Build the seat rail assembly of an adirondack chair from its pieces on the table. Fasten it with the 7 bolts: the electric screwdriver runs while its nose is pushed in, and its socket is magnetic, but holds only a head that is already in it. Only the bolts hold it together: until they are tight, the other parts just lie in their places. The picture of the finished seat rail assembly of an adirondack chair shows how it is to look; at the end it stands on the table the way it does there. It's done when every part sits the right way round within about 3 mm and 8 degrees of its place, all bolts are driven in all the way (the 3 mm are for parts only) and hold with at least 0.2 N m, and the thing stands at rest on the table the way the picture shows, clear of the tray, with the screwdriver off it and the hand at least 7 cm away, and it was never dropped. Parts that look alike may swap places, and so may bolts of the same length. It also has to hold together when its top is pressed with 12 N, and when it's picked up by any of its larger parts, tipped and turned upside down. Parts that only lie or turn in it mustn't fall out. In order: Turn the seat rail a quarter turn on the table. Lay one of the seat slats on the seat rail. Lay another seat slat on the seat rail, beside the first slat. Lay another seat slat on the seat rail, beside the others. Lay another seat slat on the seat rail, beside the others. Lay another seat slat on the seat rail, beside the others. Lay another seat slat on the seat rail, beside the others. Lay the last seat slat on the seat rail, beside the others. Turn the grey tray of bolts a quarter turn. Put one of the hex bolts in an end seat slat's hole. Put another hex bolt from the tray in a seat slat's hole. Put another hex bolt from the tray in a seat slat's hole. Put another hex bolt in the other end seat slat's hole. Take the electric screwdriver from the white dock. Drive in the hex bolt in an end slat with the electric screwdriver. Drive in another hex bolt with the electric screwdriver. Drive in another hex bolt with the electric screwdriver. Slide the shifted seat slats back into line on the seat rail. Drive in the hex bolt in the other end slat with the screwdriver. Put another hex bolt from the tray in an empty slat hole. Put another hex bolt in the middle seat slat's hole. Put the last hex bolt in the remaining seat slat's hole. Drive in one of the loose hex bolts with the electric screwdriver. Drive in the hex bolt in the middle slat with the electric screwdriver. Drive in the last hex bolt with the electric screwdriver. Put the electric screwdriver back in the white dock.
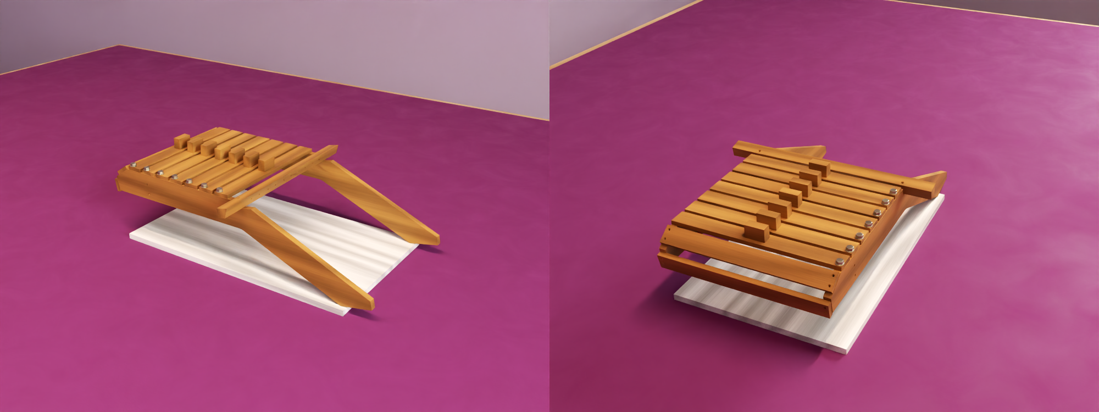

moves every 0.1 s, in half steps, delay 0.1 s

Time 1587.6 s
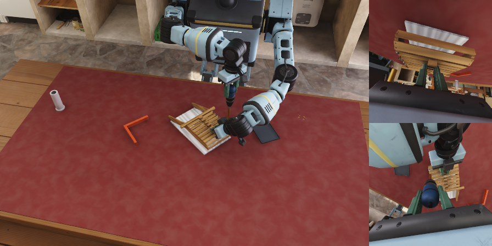C548 R540742510500600500420500439036e480694557 L524788502456570556421499438016e599737528

R497516503
R496522507
R496520505
R499516504
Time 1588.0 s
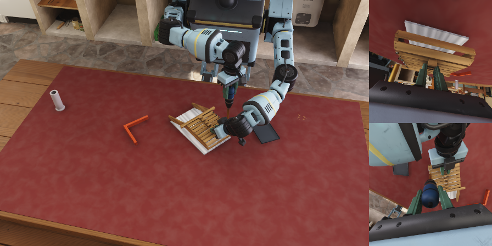C548 R539745511500600500421500439036e478695557 L524788502456570556421500438016e599737528

R500512500
R501508498
R499506496
R501504496
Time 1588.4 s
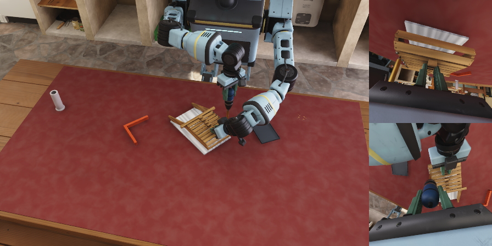C548 R539748511500600500420500439036e477696557 L524788502456570556421500438016e599737528

hold
R503506499e502496501
R501512498
R501512498
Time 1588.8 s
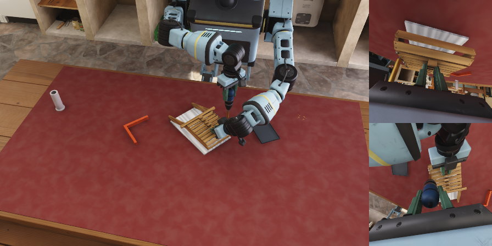C548 R539748511500600500420500439036e477696557 L524788502456570556421499438016e599737528

R501512498
hold
R499508497
R499510497
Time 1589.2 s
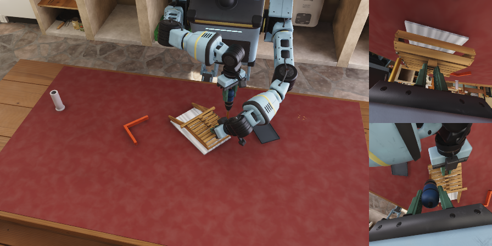C548 R539749511500600500420500439036e477696556 L524788502456570556421499438016e599737528

R501512498
hold
hold
R499510497
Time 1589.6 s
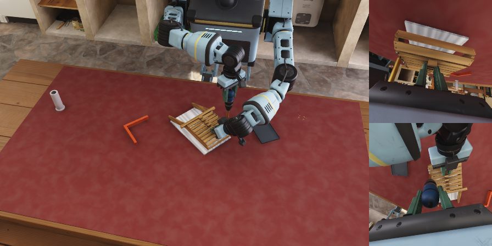C548 R539749512500600500420500439036e477697556 L524788502456570556421499438016e599737528

hold
hold
R501512498
hold
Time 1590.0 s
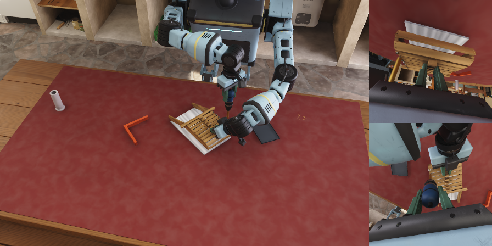C548 R539750512500600500421500439036e477697556 L524788502456570556421499438016e599737528

hold
hold
hold
hold
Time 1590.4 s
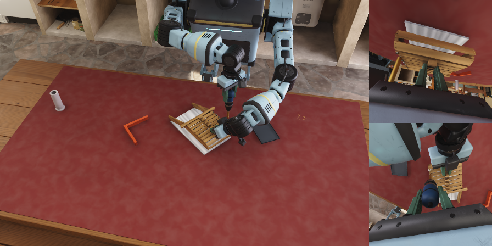C548 R539750512500600500421500439036e477697556 L524788502456570556421499438016e599737528

hold
hold
hold
hold
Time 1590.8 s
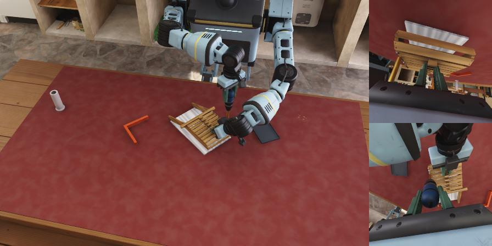C548 R539750512500600500421500439036e477697556 L524788502456570556421499438016e599737528

hold
hold
hold
hold
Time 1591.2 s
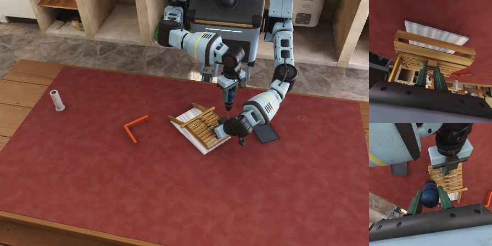C548 R539750512500600500421500439036e477697556 L524788502456570556421499438016e599737528

hold
hold
hold
hold
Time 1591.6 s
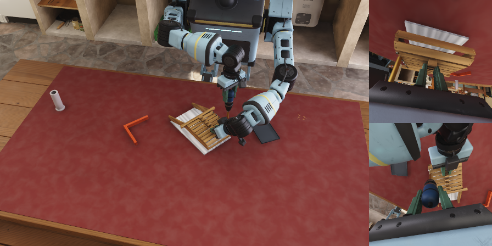C548 R539750512500600500421500439036e477697556 L524788502456570556421499438016e599737528

hold
hold
hold
hold
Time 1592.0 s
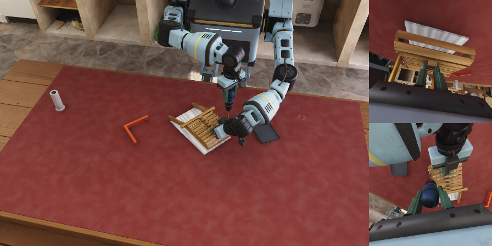C548 R539750512500600500421500439036e477697556 L524788502456570556421499438016e599737528

hold
hold
hold
hold
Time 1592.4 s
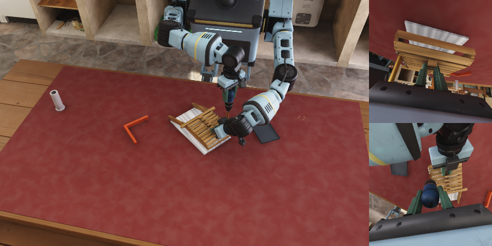C548 R539750512500600500421500439036e477697556 L524788502456570556421499438016e599737528

hold
R501512498
R501514498
R499514497
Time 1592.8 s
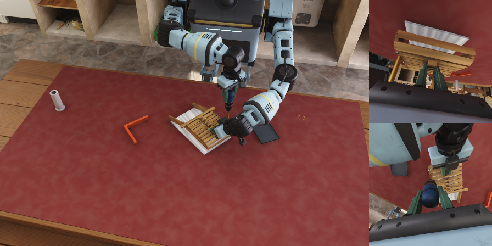C548 R539750512500600500421500439036e477697556 L524788502456570556421499438016e599737528

hold
hold
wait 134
R499508497
R498500499
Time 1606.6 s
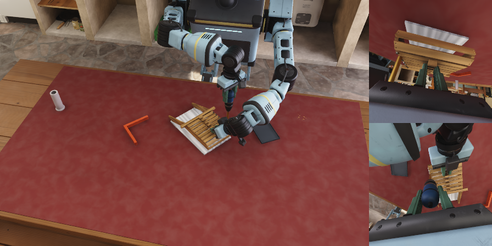C548 R539751512500600500421500439036e477697556 L524788502456570556421500438016e599737528

R498494499
R498492499
R498484499
R499472497
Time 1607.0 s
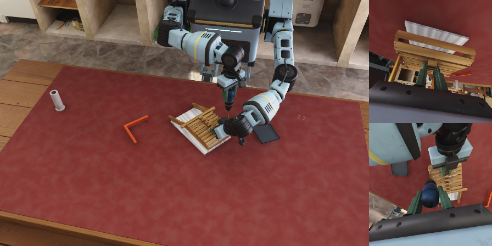C548 R539749512500600500421500439036e476697557 L524788502456570556421500439016e599737528

R501468498 L502510501
R503472497 L499502502
R501482498
L499500502500502500515
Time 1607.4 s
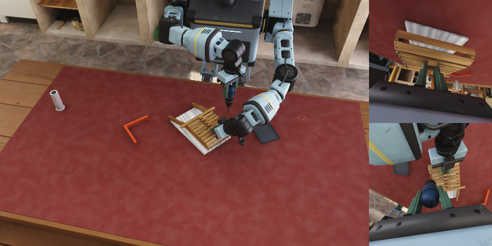C548 R539743511500600500421500439036e478694557 L524788502456570556421500438016e599737528

L499500502500502500510
hold
hold
hold
hold
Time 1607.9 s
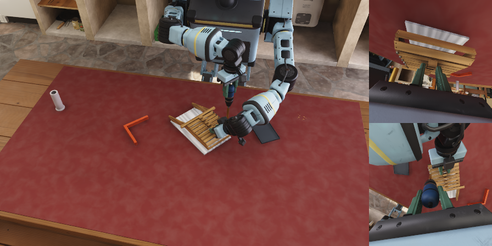C548 R539743511500600500420500439036e478694557 L524788502457571556421500439026e599736528

hold
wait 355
R497490501 L503490497
R492480504 L507478492
R476472511 L521462486
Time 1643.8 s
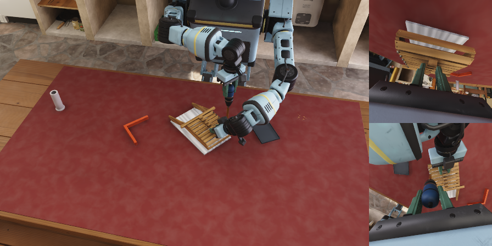C548 R539742511500600500420500439036e477694557 L524786502457570556421500439026e599736528

R456470522 L537452482
R437466535e429474520 L558456480
R428464545 L579466481e561476498
R423462552 L596478482
